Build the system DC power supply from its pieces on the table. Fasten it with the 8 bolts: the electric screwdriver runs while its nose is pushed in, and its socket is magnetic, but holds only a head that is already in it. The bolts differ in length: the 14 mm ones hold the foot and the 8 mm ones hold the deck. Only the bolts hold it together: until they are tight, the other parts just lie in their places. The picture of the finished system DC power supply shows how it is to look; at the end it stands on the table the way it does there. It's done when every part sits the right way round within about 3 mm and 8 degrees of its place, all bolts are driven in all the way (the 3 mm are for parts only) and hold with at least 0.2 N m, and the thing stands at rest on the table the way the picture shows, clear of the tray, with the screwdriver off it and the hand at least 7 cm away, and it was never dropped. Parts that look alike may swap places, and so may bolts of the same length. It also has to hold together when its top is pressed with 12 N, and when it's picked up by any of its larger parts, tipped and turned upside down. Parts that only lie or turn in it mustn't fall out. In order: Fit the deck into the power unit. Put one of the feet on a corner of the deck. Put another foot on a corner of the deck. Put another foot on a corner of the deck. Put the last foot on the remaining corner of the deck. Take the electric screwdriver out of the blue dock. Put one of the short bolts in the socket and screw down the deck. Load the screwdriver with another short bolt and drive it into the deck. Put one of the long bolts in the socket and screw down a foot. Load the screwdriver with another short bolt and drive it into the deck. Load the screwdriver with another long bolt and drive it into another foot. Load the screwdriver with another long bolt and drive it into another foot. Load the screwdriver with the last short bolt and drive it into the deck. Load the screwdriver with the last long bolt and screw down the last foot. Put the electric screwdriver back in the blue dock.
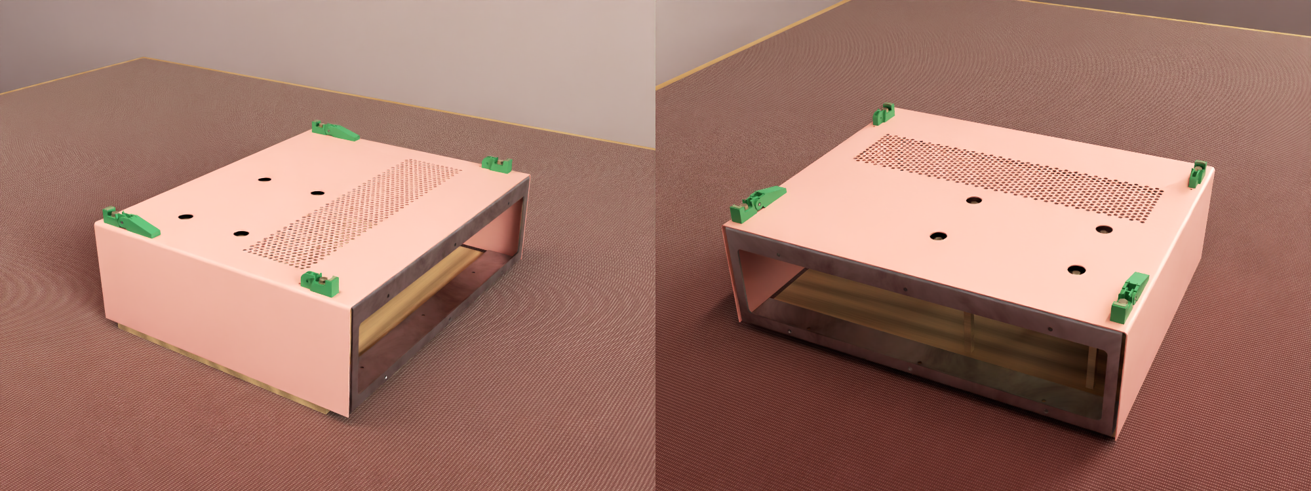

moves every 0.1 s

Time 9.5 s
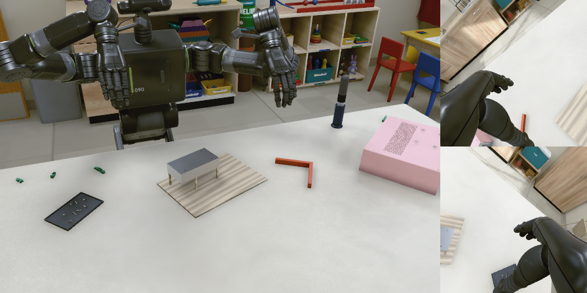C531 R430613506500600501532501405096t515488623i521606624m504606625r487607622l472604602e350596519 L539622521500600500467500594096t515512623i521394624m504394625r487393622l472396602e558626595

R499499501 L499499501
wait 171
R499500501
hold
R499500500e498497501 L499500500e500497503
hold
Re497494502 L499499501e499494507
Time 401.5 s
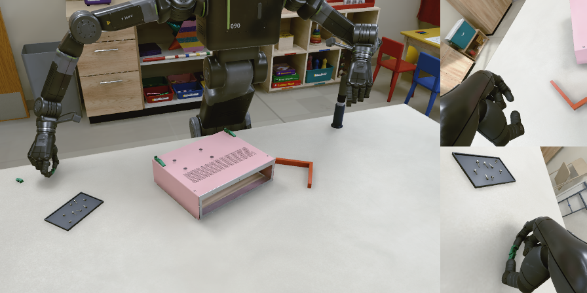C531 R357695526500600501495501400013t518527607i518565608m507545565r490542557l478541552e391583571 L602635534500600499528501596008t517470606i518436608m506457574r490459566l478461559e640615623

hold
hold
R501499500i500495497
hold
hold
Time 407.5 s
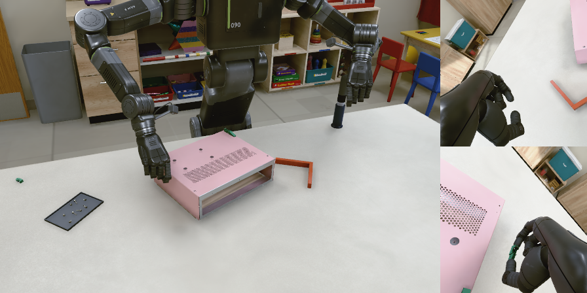C531 R458671484497600502552504415012t517527607i518565608m507545565r490542557l478541552e402582551 L602636533500600499528501596008t517470606i518436608m506457574r490459566l478461559e639614624

R550487479500492501500
R549490480500492500500
R540501484500494500500
R527511490500496500500
R513517496
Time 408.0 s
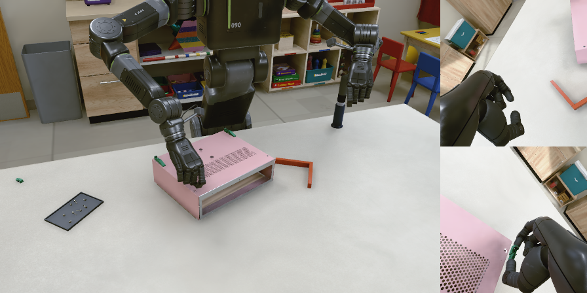C531 R480670475496600503562505422012t517527607i518565608m507545565r490542557l478541552e416585539 L602636533500600499528501596008t517470606i518436608m506457574r490459566l478461559e639614624

R503515500499499500500
R499509501
hold
hold
hold
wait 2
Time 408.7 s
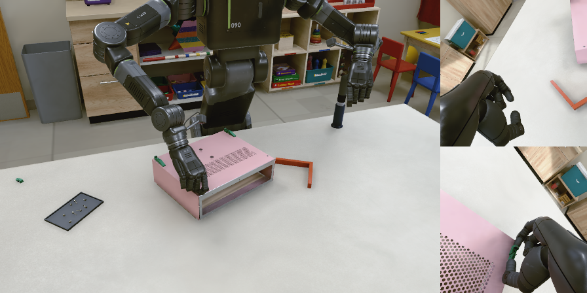C531 R480674474496600502563504422012t517527607i518565608m507545565r490542557l478541552e418587538 L602636533500600499528501596008t517470606i518436608m506457574r490459566l478461559e639614624

hold
hold
L500499501
hold
hold
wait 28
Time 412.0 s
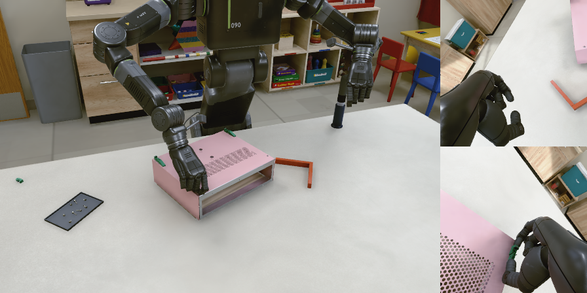C531 R480674474496600502562505422012t517527607i518565608m507545565r490542557l478541552e418587538 L602636533500600499528501596008t517470606i518436608m506457574r490459566l478461559e639614624

Rt500503499
hold
hold
hold
Rt500503498
hold
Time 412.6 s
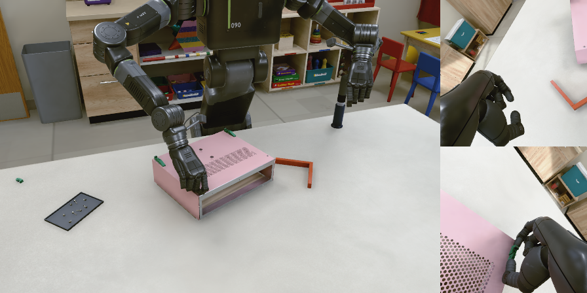C531 R480674474496600502562504422012t517527607i518565608m507545565r490542557l478541552e418587538 L602636533500600499528501596008t517470606i518436608m506457574r490459566l478461559e639614624

hold
hold
hold
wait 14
R500500502501500500500
R499501502
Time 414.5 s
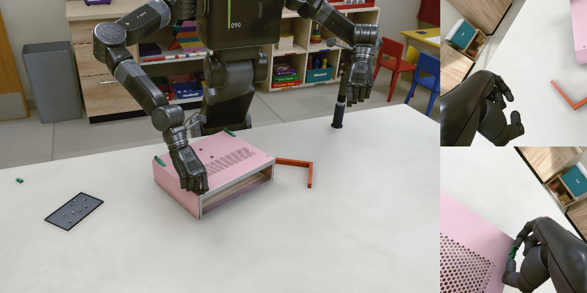C531 R480674474496600503562505422012t517527607i518565608m507545565r490542557l478541552e418587538 L602636533500600499528501596008t517470606i518436608m506457574r490459566l478461559e639614624

hold
hold
R500499501
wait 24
Rt500501499i500497499
R500498501t501500500i500499500
Rt500499500i500501500
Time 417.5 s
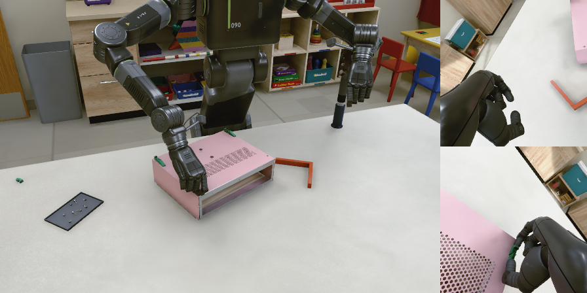C531 R480675474496600503562505422013t518527607i517565608m507545565r490542557l478541552e418588538 L602636533500600499528501596008t517470606i518436608m506457574r490459566l478461559e639614624

R500497501t499498500i500502500
Rt499497500i500503499
Rt499497500i499503500
Rt499492500i499508500m500499504r500499502l500499502
Ri499508500m500500506r500499504l500500503
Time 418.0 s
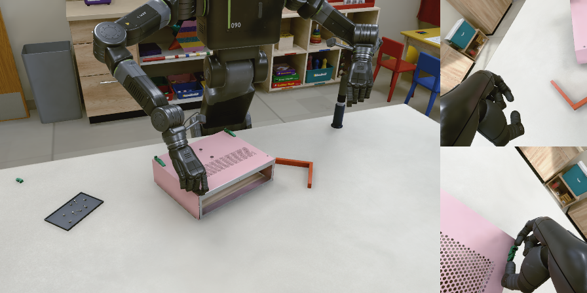C531 R480675474496600503562505422020t517522607i517570608m507544565r490542558l478541553e418587538 L602636533500600499528501596008t517470606i518436608m506457574r490459566l478461559e639614624

Rm500499507l500498505
Rt500499500i500502500m500500505l500500503
Rm500499504r500500502
Rr500500502l500500502
hold
Rr500500502
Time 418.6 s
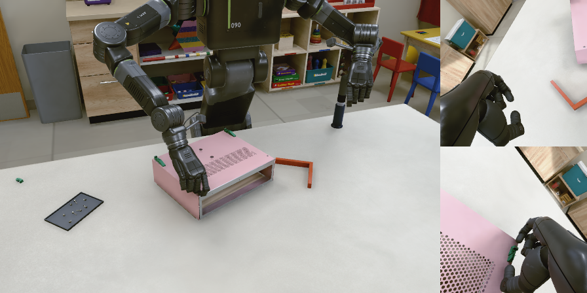C531 R480675474496600503562505422026t516518607i516576608m507543574r490541564l478540559e418587538 L602636533500600499528501596008t517470606i518436608m506457574r490459566l478461559e639614624

Rr500500502
Rl501499501
Rr500499502
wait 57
R500495501
R500487501 L500500503
R500478501
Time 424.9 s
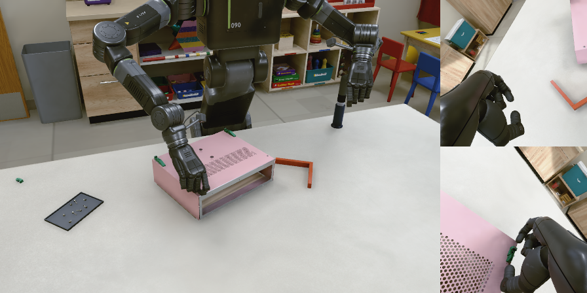C531 R480673474496600503563505422026t516518607i516575608m507543574r490540566l479539560e417587538 L602636533500600499528501596008t517470606i518436608m506457574r490459566l478461559e640614624

R499470500
R502461504500501500500e491481504
R507452510500502500500
R512447516500503500500 L500500501
R514447520500504500500
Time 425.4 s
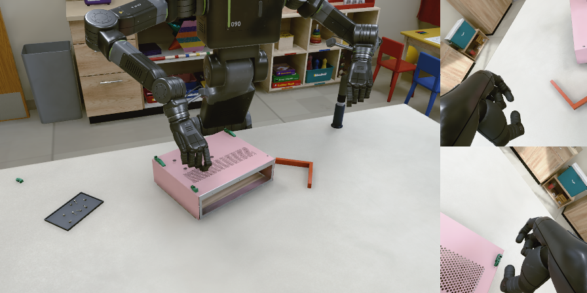C531 R482652478496600503560505420026t516518607i516575608m507543574r490540566l479539560e412578541 L602636534500600499528501596008t517470606i518436608m506457574r490459566l478461559e639614624

R515447521500504500500
R516448523500504500500
R515449521501504500500
R515449520501504500500
R513454517500503500500
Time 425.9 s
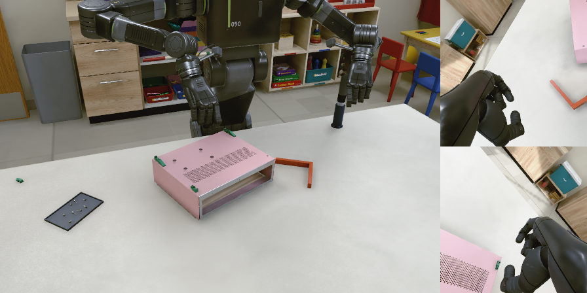C531 R490626488496600503554505416026t516518607i516575608m507543574r490540566l479539560e409571543 L602636534500600499528501596008t517470606i518436608m506457574r490459566l478461559e639614624

R511465513500503500500e503486498
R507478509
R503489505
hold
R500500500
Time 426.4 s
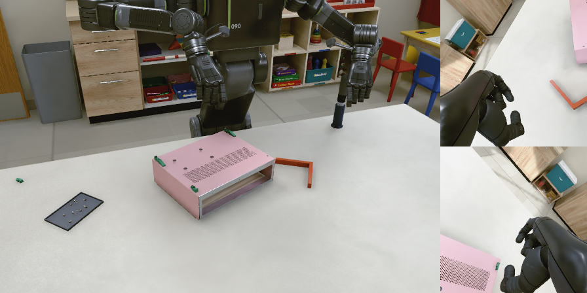C531 R493616492496600503552504415026t516518607i516575608m507543574r490540566l479539560e410566542 L602636534500600499528501596008t517470606i518436608m506457574r490459566l478461559e640615624

hold
hold
hold
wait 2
R501500502501501499500
R503501504503501497500
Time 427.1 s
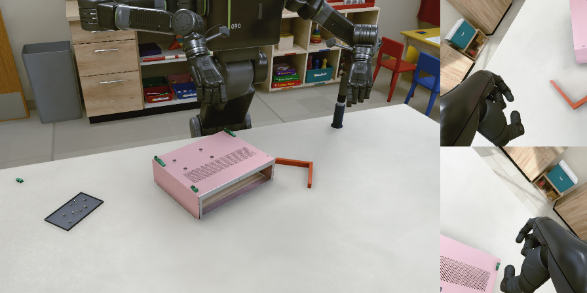C531 R493616492497600504552505414026t516518607i516575608m507543574r490540566l479539560e410567542 L602636534500600499528501596008t517470606i518436608m506457574r490459566l478461559e640615624

R506503506505502496500
R508505508507503494500
R511506511509503492500
R514506513512504490500
R517506514515506489500
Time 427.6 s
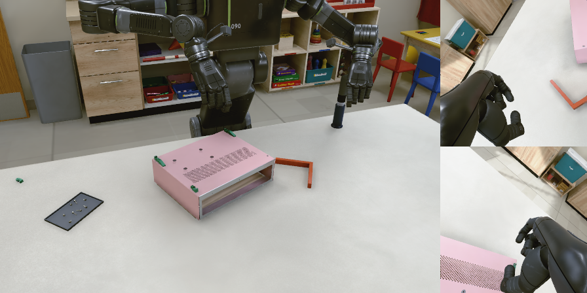C531 R499619497509598518548511413026t516518607i516575608m507543574r490540566l479539560e411568541 L602636534500600499528501596008t517470606i518436608m506457574r490459566l478461559e640615624

R520506516517507487500
R522505517519508485500
R524503518522510484500
R525501518525511483500
R526498517527513482500
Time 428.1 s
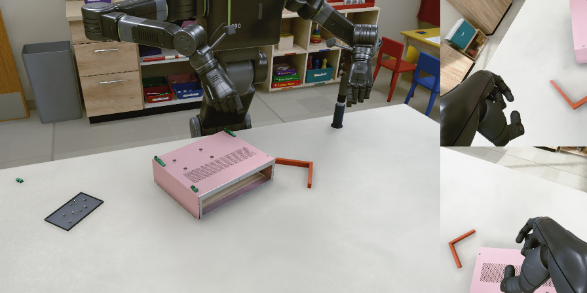C531 R511621506538580547540532414026t516518607i516575608m507543574r490540566l479539560e413573539 L602636534500600499528501596008t517470606i518436608m506457574r490459566l478461559e640615624

R527495515529515482500
R527492512531516481500
R527489508534518481500
R525487502536520481500
R523486496538521481500
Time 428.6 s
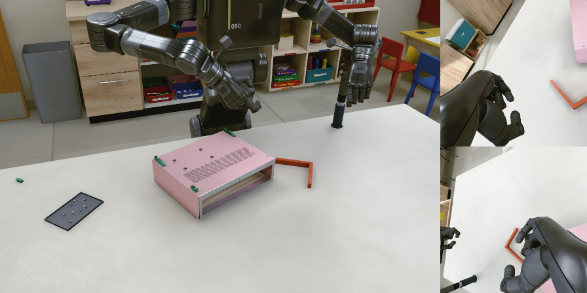C531 R527614511573528562532566432026t516518607i516575608m507543574r490540566l479539560e416580538 L602636534500600499528501596008t517470606i518436608m506457574r490459566l478461559e640615624

R520487490541522480500
R516487482543523481500
R511490475545524481500
R507493470547525482500e505520503
R502497467550525481500
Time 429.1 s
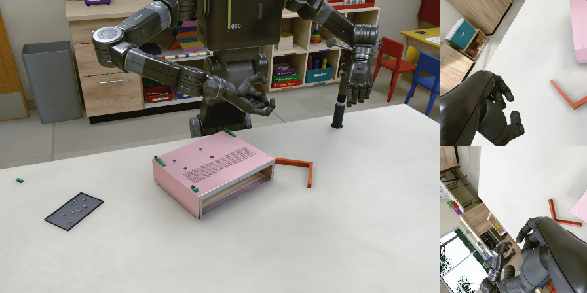C531 R535607498591464521540590482026t516518607i516575608m507543574r490540566l479539560e418591538 L602636534500600499528501596008t517470606i518436608m506457574r490459566l478461559e640615624

R497499465551524481500
R492505465554523480500e501520507
R489505468555522479500
R488506473558520477500
R487505479559517476500
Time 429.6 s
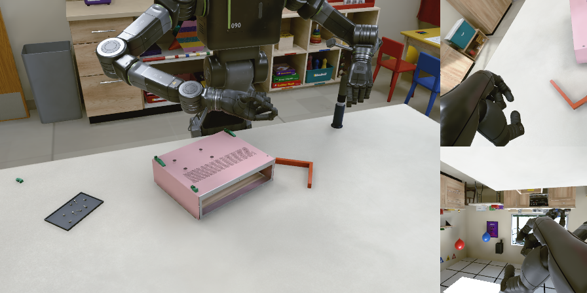C531 R530609477567455441572558537026t516518607i516575608m507543574r490540566l479539560e419601542 L602636534500600499528501596008t517470606i518436608m506457574r490459566l478461559e640614624

R488505486562516474500
R490506493564515473500
R493507502566514474500
R494509508563513478500
R495511512555512484500
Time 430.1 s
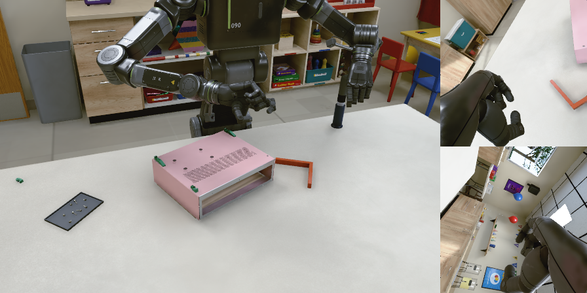C531 R524617473539525411591473532026t516518607i516575608m507543574r490540566l479539560e418608547 L602636534500600499528501596008t517470606i518436608m506457574r490459566l478461559e640614624

R494513514545511491500 L500499501
R493514514538511497500
R490514513533511500500e505510504
R488514513529511502500e506511504
R487514515526510503500e505510504
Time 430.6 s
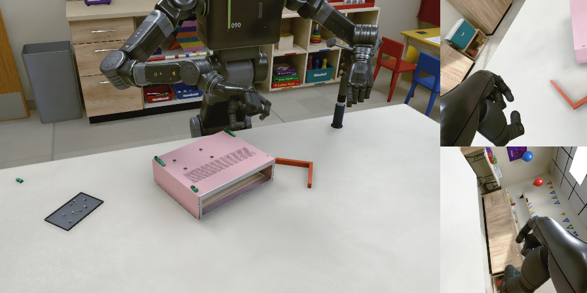C531 R520626481527575440590458488026t516518607i516575608m507543574r490540566l479539560e420614550 L602636534500600499528501596008t517470606i518436608m506457574r490459566l478461559e640614624

R486513515523510504500e505509503
R485511516522510505500e505508502
R485509516520509505500e505507502
R484508517519509505500e505507502
R485506517517509504500e504507502
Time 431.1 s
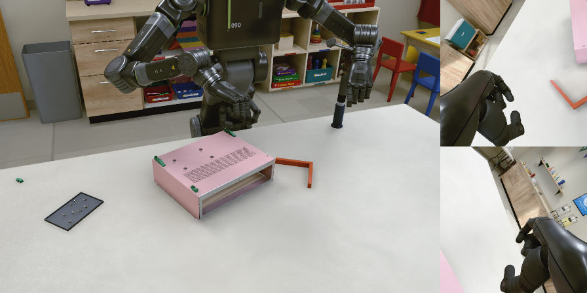C531 R511633491513594469588475460026t516518607i516575608m507543574r490540566l479539560e422618551 L602636534500600499528501596008t517470606i518436608m506457574r490459566l478461559e640614624

R486505516516508504500e504506502
R487504515514507504500e504504502
R488503514512506504500e504504502
R489503513510506504500
R490502511509505503500e503504501
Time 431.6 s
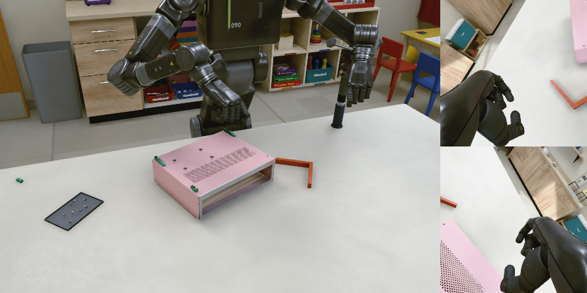C531 R505635499504600491583492445026t516518607i516575608m507543574r490540566l479539560e423620553 L602636534500600499528501596008t517470606i518436608m506457574r490459566l478461559e640614624

R491501509508504503500
R494501507506503502500
R495500505504503502500e502502500
R497499504
hold
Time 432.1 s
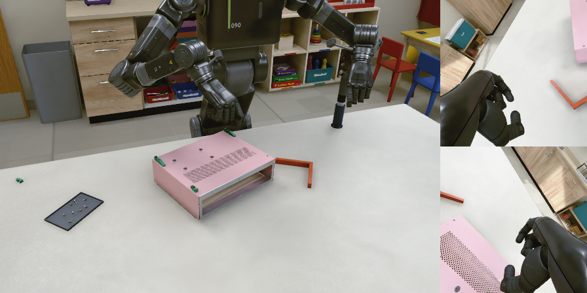C531 R502636502500600501580501440026t516518607i516575608m507543574r490540566l479539560e424622553 L602636534500600499528501596008t517470606i518436608m506457574r490459566l478461559e640614624

hold
hold
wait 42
B500497500
B500490500
B500483500
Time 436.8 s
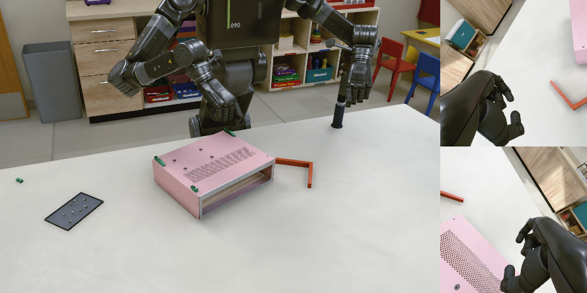C531 R500636502499600501580501440026t516518607i516575608m507543574r490540566l479539560e422621553 L601636533500600499528501596008t517470606i518436608m506457574r490459566l478461559e638614624

B500476500
B500470500
R497500500 B500464501
B500458501
B500453500
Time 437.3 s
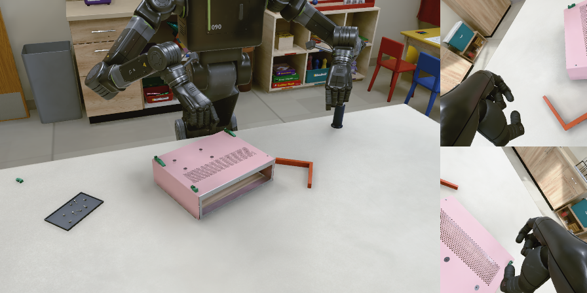C531 R482636496500600501580501440026t516518607i516575608m507543574r490540566l479539560e406621547 L583636527500600499528501596008t517470606i518436608m506457574r490459566l478461559e622614618

B500447500
B500443500
B501440501
B501438501
B500434501
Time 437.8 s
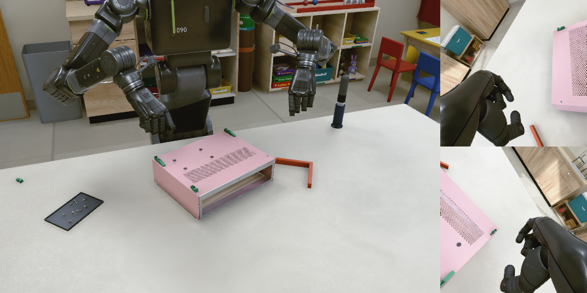C531 R452636485500600501580501440026t516518607i516575608m507543574r490540566l479539560e377621537 L553636517500600499528501596008t517470606i518436608m506457574r490459566l478461559e593614609

B500433500
B500433500
B500432500
B500434501
B500435501
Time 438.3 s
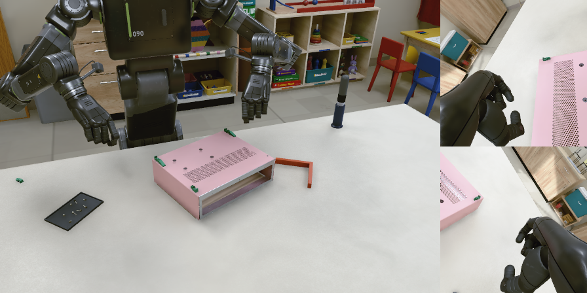C531 R417636474500600501580500441026t516518607i516575608m507543574r490540566l479539560e343621525 L518636506500600499528501596008t517470606i518436608m506457574r490459566l478461559e558614597

B500436501
B500439500
B501442500
B501447500
B500451501
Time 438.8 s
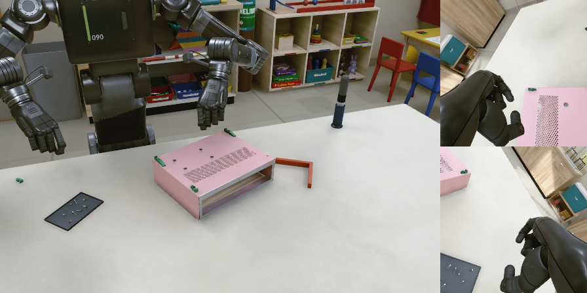C531 R388636463500600501581500441026t516518607i516575608m507543574r490540566l479539560e313621515 L488636495500600499528500596008t517470606i518436608m506457574r490459566l478461559e528614587

B500457501
B500462500
B500469500
B500475500
B500482500
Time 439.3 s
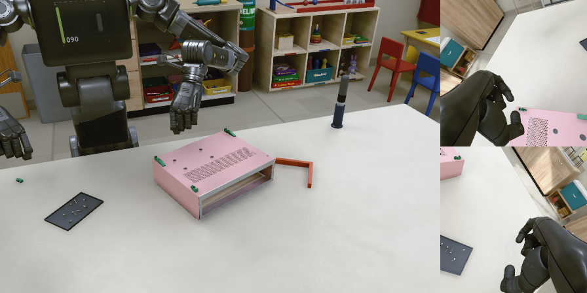C531 R371636458500600501581500441026t516518607i516575608m507543574r490540566l479539560e295621508 L472636490500600499528501596008t517470606i518436608m506457574r490459566l478461559e510614581

B500488500
hold
hold
hold
hold
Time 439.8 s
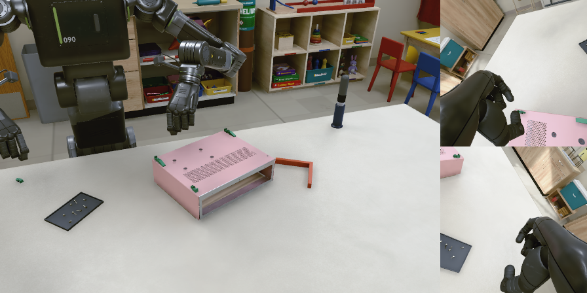C531 R370636457500600501581501441026t516518607i516575608m507543574r490540566l479539560e292621507 L471636490500600499527501596008t517470606i518436608m506457574r490459566l478461559e507614580

hold
hold
hold
hold
hold
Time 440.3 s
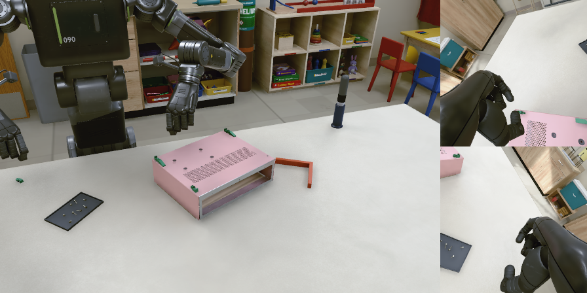C531 R370636457500600501581501441026t516518607i516575608m507543574r490540566l479539560e292621507 L470636489500600499528501596008t517470606i518436608m506457574r490459566l478461559e507614580

hold
hold
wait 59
R497503505499497500500
R493508512499492500500t500501500i500499500
R488514519498487499500t500502499i500498499
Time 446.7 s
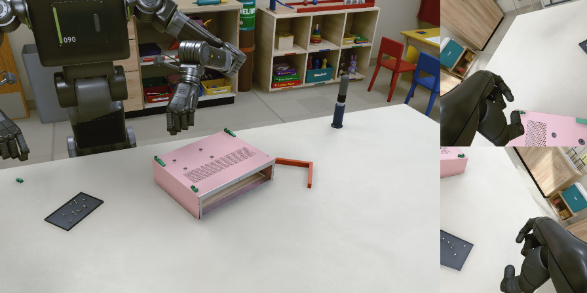C531 R369638459500600500583500445026t516518607i516575608m507543574r490540566l479539560e290621509 L471636489500600499528501596008t517470606i518436608m506457574r490459566l478461559e507614580

R484519523498483499500t500505499i500495499m500500498r500501498l500500498
R483521526497481499500t500507498i501493498m500500497r500500497 L494498505500503500500
R484521526497480500500t501508498i501493498m500500497l501500497 L486498511501508500500t500501500i500499500
R484520526498480500500i501495499m500500497r500500497l501501497 L478499517501513500500
R484519525498480499500t500495501i499503502m499500503r500500502l500500502 L473499519502516501500
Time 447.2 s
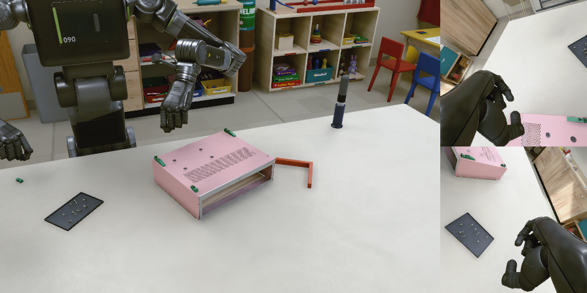C531 R361648471501600496597498475013t517527605i518567605m507543571r491540563l479539557e277618521 L465636493500600500537500593010t517470606i518436608m506456574r490459566l478461559e507614581

R484520526497480499500t500496502i499504502r500500502l500500502 L470499518502518501500t500501500i500499500
R484520526497480499500t500497502 L469499516502519501500
R484521526498480500500r499500502l500500501 L469500513502520502500t500502500i500499500
R484521525498480500500i500499500l500500501e488492515 L471500509503520502500t500501500
R484522525497480499500t500502499r500500501 L473499504503519501500t500502500i500498500
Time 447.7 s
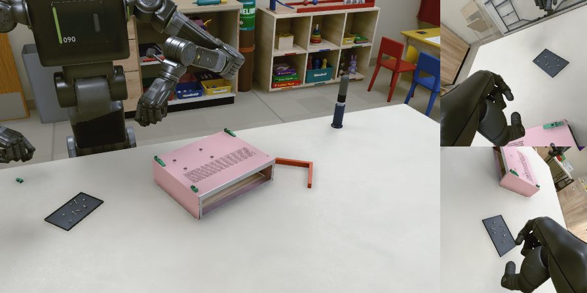C531 R352659483505600492599496510018t517523607i517571607m506543574r490540566l479539559e268612530 L450636501499600504566498575012t517472606i518434608m506456574r490459566l478461559e506616577

R484522526497480499500t500504499i501496499m501500498r500501498l500500499 L474499501502519501500t500501500i500499500
R484522526498480500500t500507498i501493498m501500497r500500497l500500497 L475500498502520501500t500502500i500498500
R484521525498480500500t500508498i501492497m500500497r500500497l501500497 L477499495502520501500t500501500
R484521525497480500500t501507498i501493498m500500497r500500497 L480499490502519501500t499502500i499498499
R483521525497479500500m500500497r500500497l501501498 L482499487502519501500
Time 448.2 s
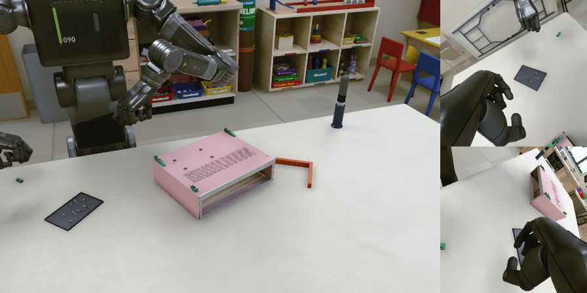C531 R344670496510599489589496545006t517532604i518562605m506543571r490540563l479539557e263608536 L437636499499600508588497548015t517474606i518432608m506456574r490459566l478461559e499617563

R484520525497480500500t500496502i499504503m500500499r500500499l500500499 L484499484502519502500t500502500
R484521525498480499500i499505503m500501504r500501503l500500503 L486499480502519502500i500499500
R484521525498480500500m500501504l500500503 L490500477502519501500i500498500
R484521525498480500500t500499501i500500501m500500504r500500504l500500504 L494500475502519501500t500501500
R485523524497480500500t500502499i500498499m500500501r500500501l500500501 L497499472502520501500t500502500i500498500
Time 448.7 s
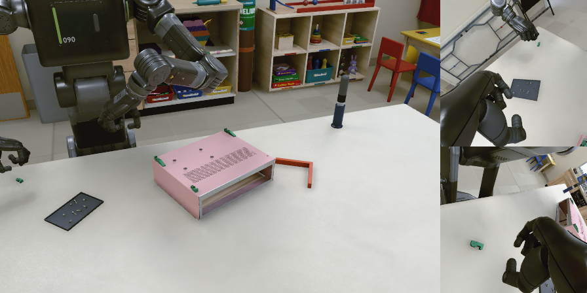C531 R336681508515598489568498573011t517528606i517566608m506544573r490541565l479540559e261606539 L431636489501599512599498516018t517476606i517430607m506456574r490459566l478461559e490615546

R486526523497480500500t501505498i501495498m500500498r500500498l500500499 L499499469502520501500
R491529517498485500500t500501500i500499500m500500501r500500501l500500501 L502499467502519501500
R496533509499492500500t500499501i500501501r500500501l500500501 L504500466502518501500t500501500i500499500
R500529502 L506499470501515500500
R502521500 L506499476500512500500e481473476
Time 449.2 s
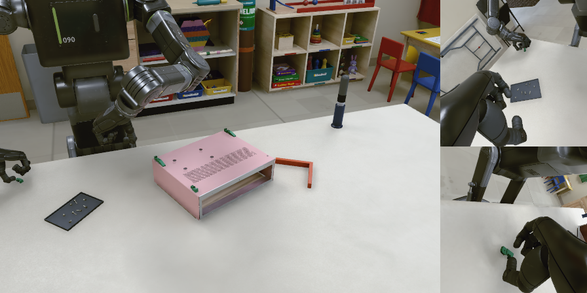C531 R332697515518598490551500586009t517530606i518564608m506543574r490541566l478539560e265613542 L431636472503599516599500483021t517478606i517428607m506456574r490459566l478461559e476604528

R502511499 L505499486500507500500
R502504501
hold
L501499501
hold
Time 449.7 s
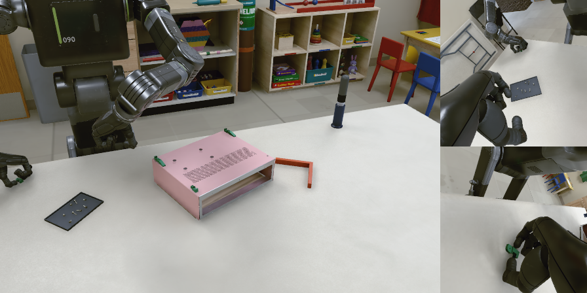C531 R332700514517598490551500586009t517530606i518564607m506543575r490541566l478539560e266615542 L432636468504599515597500477021t517478606i517428607m506456574r490459566l478461559e473599524

Ri499501501
hold
hold
Ri499502502
hold
hold
hold
hold
hold
Ri499503502
hold
Ri499503503
hold
hold
hold
Ri499504503
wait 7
Ri499505503
Rt500502500i499501502
Rt500505500i500496501
hold
Ri500495500
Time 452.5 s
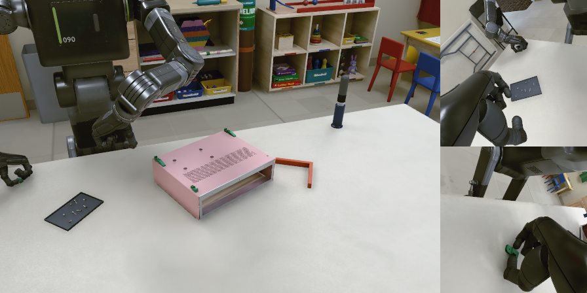C531 R332700515517598490551500586003t517534606i518561608m506543575r490541566l478539560e266615542 L432636469504599515597500477021t517478606i517428607m506456574r490459566l478461559e473599524

Rt500502500i500495500
Ri500495500
Rt500502500i500496501
Rt500498499i500499500
Rt500501498i500498499m500500498r500500498l500500498
